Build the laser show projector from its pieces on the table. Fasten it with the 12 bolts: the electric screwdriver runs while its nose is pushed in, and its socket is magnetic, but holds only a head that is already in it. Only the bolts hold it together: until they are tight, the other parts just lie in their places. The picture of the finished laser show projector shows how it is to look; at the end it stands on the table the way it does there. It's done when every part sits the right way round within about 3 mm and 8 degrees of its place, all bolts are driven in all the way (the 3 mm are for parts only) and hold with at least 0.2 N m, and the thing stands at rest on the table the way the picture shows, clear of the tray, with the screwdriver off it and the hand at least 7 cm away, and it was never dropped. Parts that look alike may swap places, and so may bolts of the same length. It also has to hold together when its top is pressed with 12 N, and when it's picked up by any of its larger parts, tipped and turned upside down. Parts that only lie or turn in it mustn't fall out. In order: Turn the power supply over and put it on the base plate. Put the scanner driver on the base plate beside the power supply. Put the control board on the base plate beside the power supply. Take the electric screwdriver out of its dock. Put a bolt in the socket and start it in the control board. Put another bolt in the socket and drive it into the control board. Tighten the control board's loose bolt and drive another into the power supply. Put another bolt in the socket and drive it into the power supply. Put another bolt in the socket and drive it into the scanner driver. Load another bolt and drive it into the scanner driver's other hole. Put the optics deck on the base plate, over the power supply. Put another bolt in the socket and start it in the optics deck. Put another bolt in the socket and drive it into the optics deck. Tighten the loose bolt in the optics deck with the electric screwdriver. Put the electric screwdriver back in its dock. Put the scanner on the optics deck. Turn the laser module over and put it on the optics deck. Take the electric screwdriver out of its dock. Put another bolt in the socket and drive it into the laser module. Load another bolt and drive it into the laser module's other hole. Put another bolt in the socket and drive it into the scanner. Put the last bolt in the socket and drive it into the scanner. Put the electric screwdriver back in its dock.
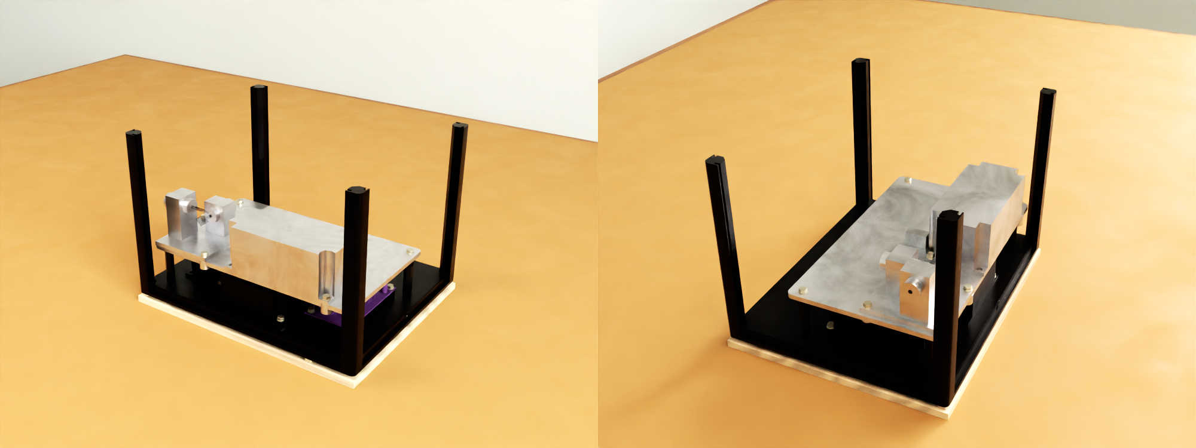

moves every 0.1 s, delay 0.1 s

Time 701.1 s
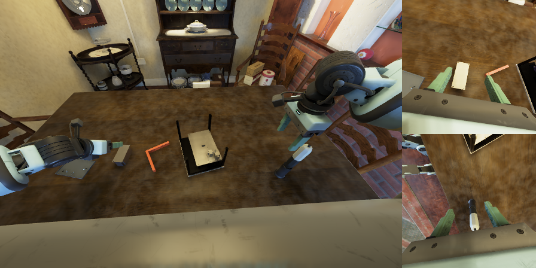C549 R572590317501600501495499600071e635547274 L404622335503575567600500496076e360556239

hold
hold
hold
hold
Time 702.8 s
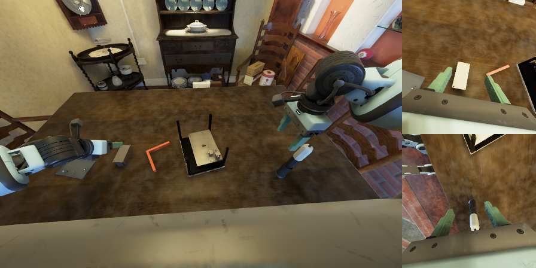C549 R572590317501600501495499600071e634547274 L404622335503575567600500496076e360556239

L497510499
L496517498
L496521498
L495523499
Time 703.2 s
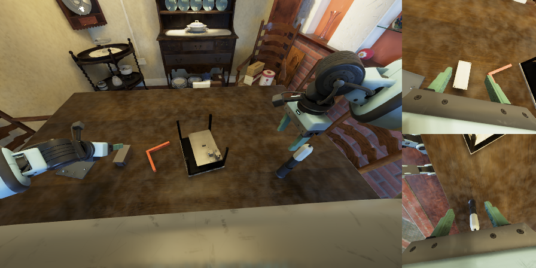C549 R572590317501600501495499600071e634547274 L403626335503575567600500496076e360557239

L494521499501500500500
L494517499
L496511500
L499505500
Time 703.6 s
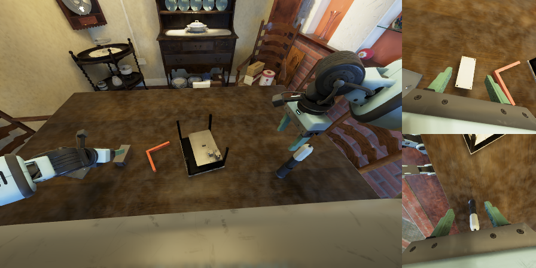C549 R572590317501600501495499600071e634547274 L401635335503574567600500496076e360560240

L500502500
hold
hold
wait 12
L500500500500500500486
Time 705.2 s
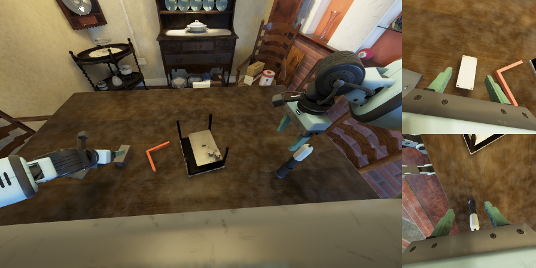C549 R572590317501600501495499600071e634547274 L400637335503574567600500496076e361561240

L500502502
L501506506
L501511510
L502516514500499500500
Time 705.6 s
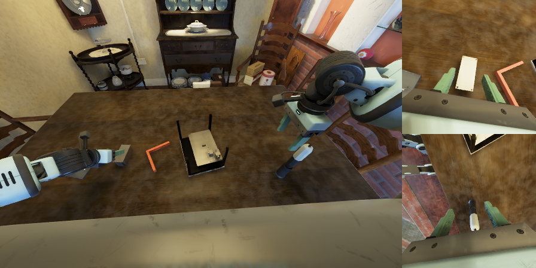C549 R572590318501600501495499600071e634547274 L400638336503574567600500496062e361561241

L502518515
L501519515
L500519515
L500518516
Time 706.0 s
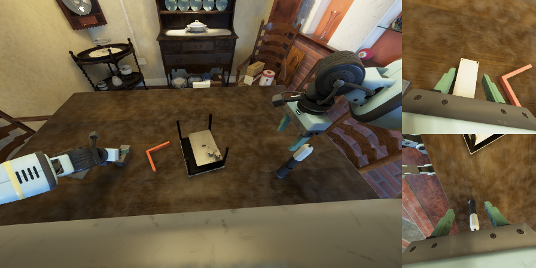C549 R572590317501600501495499600071e634547274 L401646343502574567600500497062e364566248

L499517516
L499516514
L500511510
L500506506
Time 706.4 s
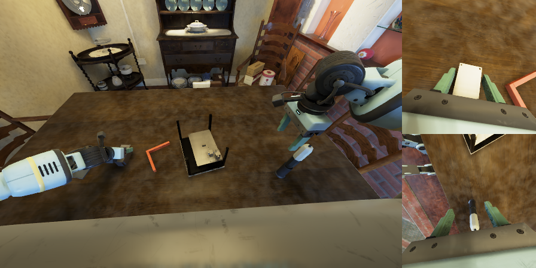C549 R572590317501600501495499600071e634547274 L401654349502574567600500497062e368571254

L500503503
hold
hold
L500500500500500500460
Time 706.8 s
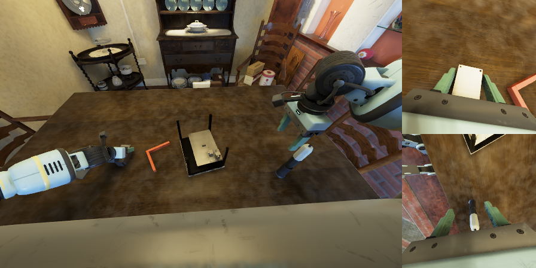C549 R572590317501600501495499600071e634547274 L401655351502574567600500497062e370572255

L500500500500500500460
L500500500500500500460
L500500500500500500490
L500500500500500500490
L500500500500500500490
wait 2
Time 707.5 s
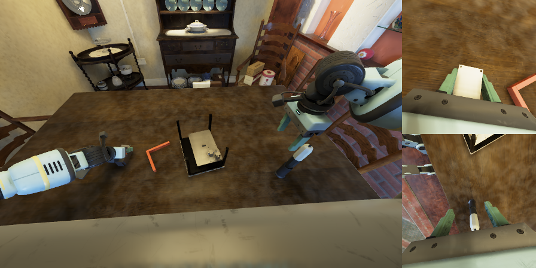C549 R572590317501600501495499600071e634547274 L401655351502574567600500497050e370572255

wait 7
L500499500
L500496500
L500492500
L501487499
L501483498
L501482499
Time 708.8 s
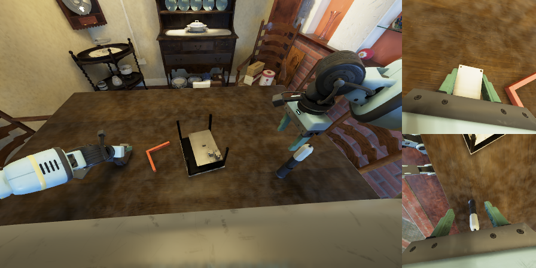C549 R572590317501600501495499600071e634547274 L401652350502574567600500497050e369571255

L500484500
L500490500
L500494500
hold
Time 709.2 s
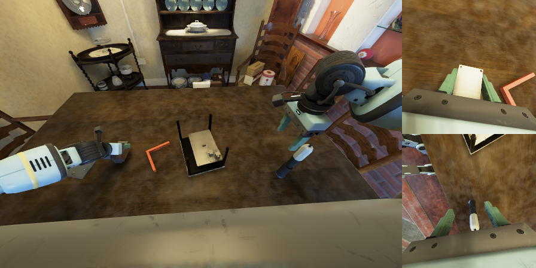C549 R572590317501600501495499600071e634547274 L401646350502574567600500497050e367568253

hold
L500499499499500500500
hold
hold
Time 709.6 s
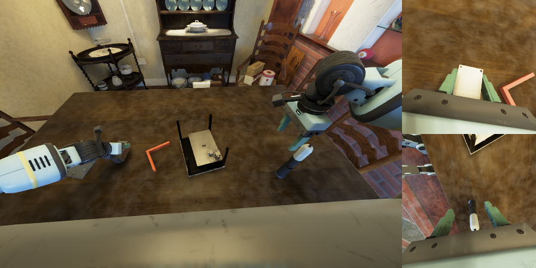C549 R572590317501600501495499600071e634547274 L401646350502574567600500497050e367567253

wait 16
L501497500
L500495500
L502492500499500499500
L505489499499499496500
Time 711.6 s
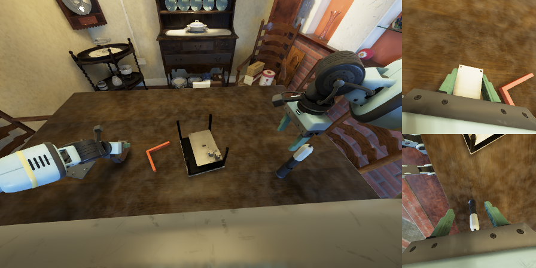C549 R572590317501600501495499600071e634547274 L401645350502574567600500497050e367567254

L510486497498497493500
L515484494496495489500
L522482493494494485500
L528480493492492481500
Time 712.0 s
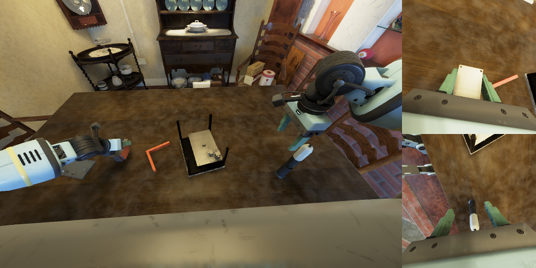C549 R572590317501600501495499600071e634547274 L406639349509576564599486503050e366564253

L534480493490490477500
L539480493488489475500e502492507
L543482491486489474500
L544482490485489474500
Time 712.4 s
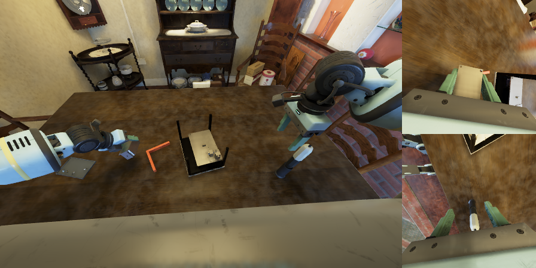C549 R572590318501600501495499600071e634547274 L421631346527579554587456522050e366562254

L545484489483488474500
L544483490482488475500
L545483489481488475500
L546483488481489476500e507504511
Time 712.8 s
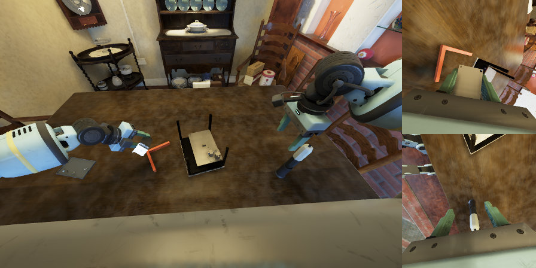C549 R572590318501600501495499600071e634547274 L441624342549577541559436549050e368562258

L546484487480490477500
L545483485479490478500
L546482484478490478500
L549482484477491479500e512507514
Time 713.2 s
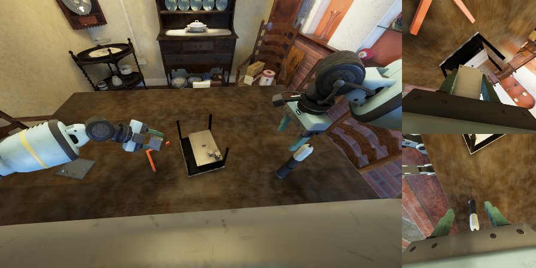C549 R572590317501600501495499600071e634547274 L461617336568567528527441576050e372564263

L550482484476492479500
L549480484475493480500
L545481485476495482500e515511513
L540481486479496484500
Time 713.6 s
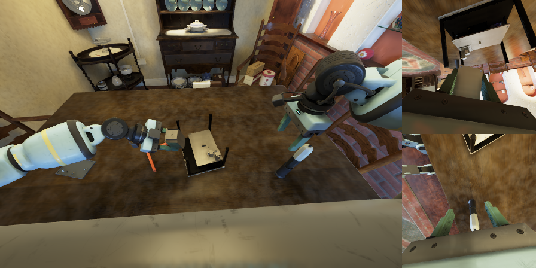C549 R572590317501600501495499600071e634547274 L482609329584552515503468595050e377569269

L534483488481496487500
L529486490485497490500
L522489493489499492500
L514493494493499494500
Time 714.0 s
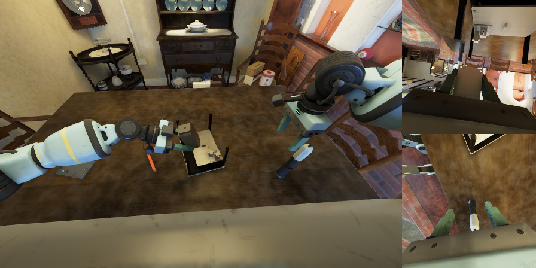C549 R572590317501600501495499600071e634547274 L496603325592540508494494600050e383573274

L507495497496499497500e503501503
L503497498
hold
hold
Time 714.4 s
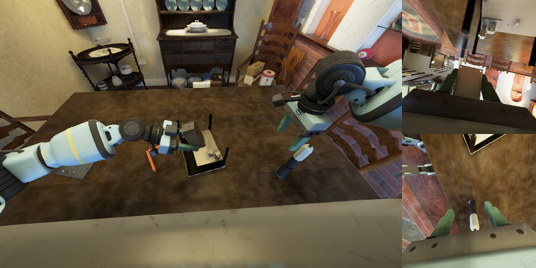C549 R572590317501600501495499600071e634547274 L499602323593537506493500600050e385573275

hold
L499499500500500499500 B500501500
B499506500
B499511500
B499512500
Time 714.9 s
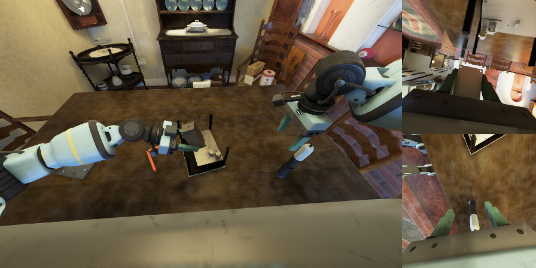C549 R572590317501600501495499600071e634547274 L499602323593536506493500600050e385574274

B499507500
hold
hold
hold
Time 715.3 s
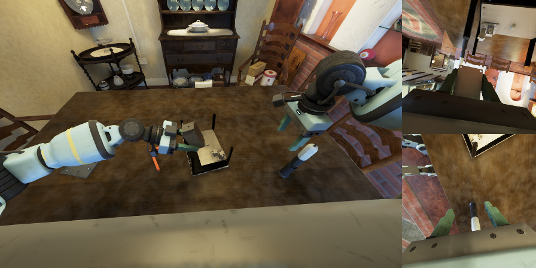C549 R572590317501600501495499600071e634547274 L499602323593536506493500600050e385574275

hold
hold
hold
L501499500
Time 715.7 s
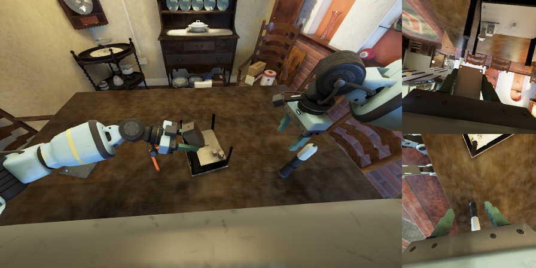C549 R572590317501600501495499600071e635547274 L499602323593536506493500600050e385574275

hold
hold
hold
hold
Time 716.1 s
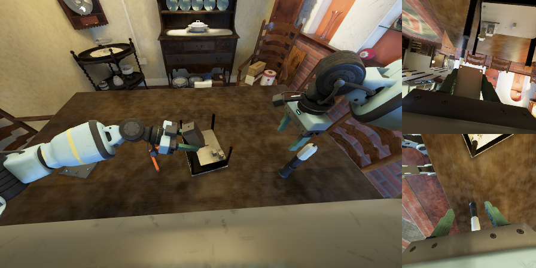C549 R572590317501600501495499600071e634547274 L499602323593536506493500600050e385574275

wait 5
R498500500500500501500
R494501500500500503500
R487501501500500507504 L499498499
R478500502499500512500
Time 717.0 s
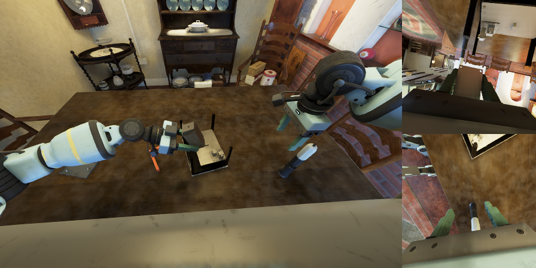C549 R571590317499600501495499600071e634547274 L499602323593536506493500600050e385574275

R468500503499500517500
R457501503499500522500 L500499499
R449501504498500526500
R444500505498499530500
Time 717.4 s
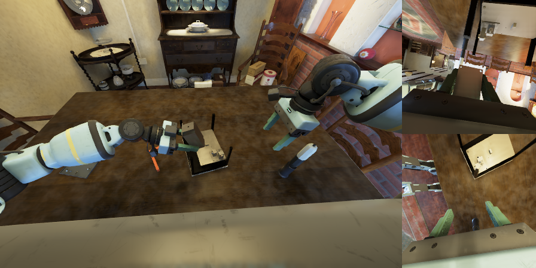C549 R557590319475597500496499600075e633550276 L499602323593536506493500600050e385574274

R442498505498500532500e495518504
R442496505498500533500
R445495505499500532500
R450495505499500529500
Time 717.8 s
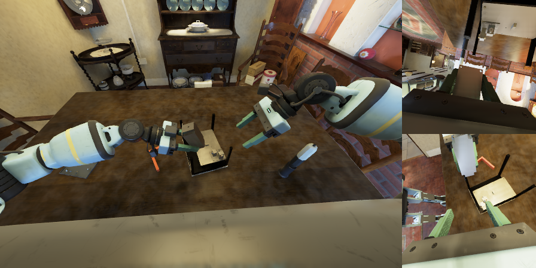C549 R532590321435576496495501600075e630558278 L499602323593536506493500600050e385574274

R457496506499500525500
R465497505499500521500
R474498504499501516500
R482499502499501511500
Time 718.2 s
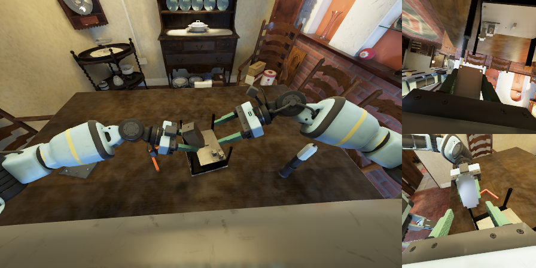C549 R513588323412547495494501600075e624570281 L499602323593536506493500600050e385574274

R489500500500500506500
hold
R499500499500500501500
hold
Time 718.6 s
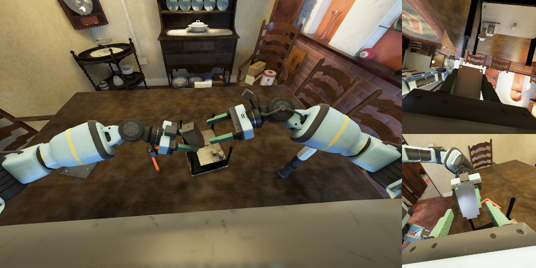C549 R508588323407537495495501600075e621575282 L499602323593536506493500600050e385574274

hold
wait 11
R499501500500500500489
R497502499
R492503499500500500494e497498504
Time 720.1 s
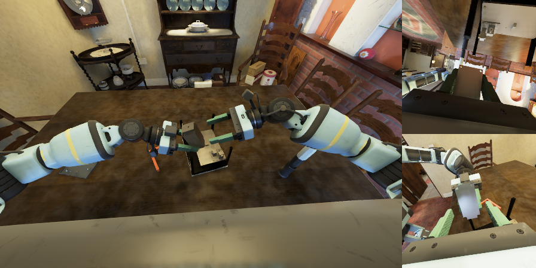C549 R508588323407537495495501600069e621575282 L499602323593536506493500600050e385574274

R486505499
R481507499
R479509498
R480507498
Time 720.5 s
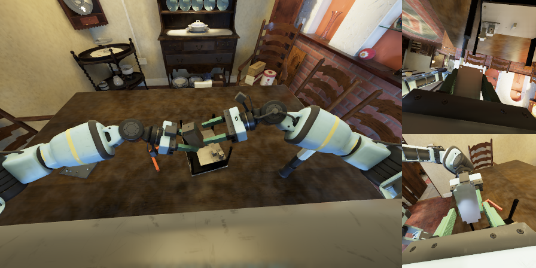C549 R502590323407537495495501600063e618576284 L499602323593536506493500600050e385574274

R483506497
R487504498
R493503499
R496501499
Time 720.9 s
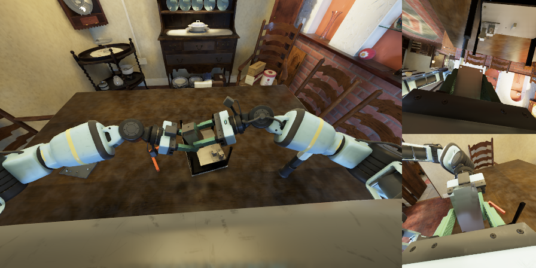C549 R495593322407537495495501600063e613578288 L499602323593536506493500600050e385574274

hold
hold
R501500500500500500460
R501500500500500500460
R500500500500500500460
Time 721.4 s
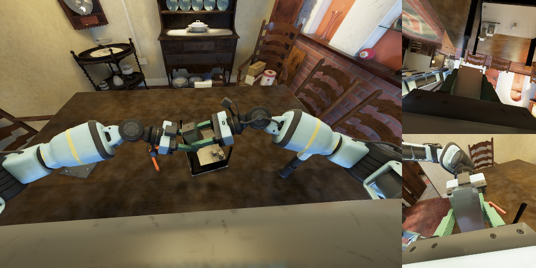C549 R494593322407537495495501600063e612578288 L499602323593536506493500600050e385574274

hold
hold
hold
R500500499500500500460
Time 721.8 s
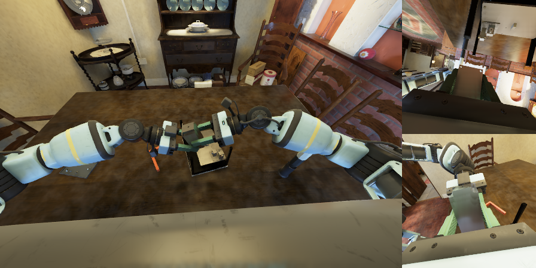C549 R494593322407537495495501600050e612578288 L499602323593536506493500600050e385574274

R500500499500500500490
R500500499500500500490
R500500500500500500490
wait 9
L500499500501500500515
L500499500501500500513
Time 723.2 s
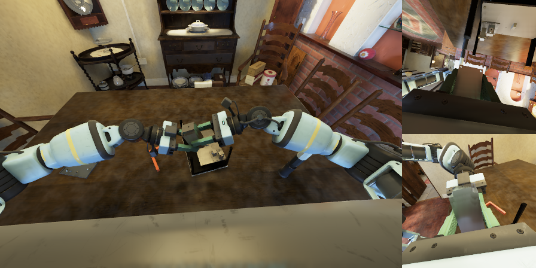C549 R494593322407537495495501600050e612578288 L499602323593536506493500600050e385574274

L500500499500500500500
R500497500
L498501499
L494499499
